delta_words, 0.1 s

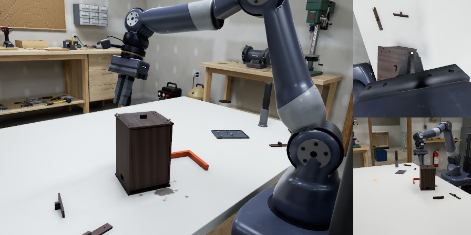R -149 199 799, -21 95 -24, -79 -2 61, 12. Base. Camera 436, 2 29 96, 100 -6 0

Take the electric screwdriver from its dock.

R up 19 tipaway 0 B500500500
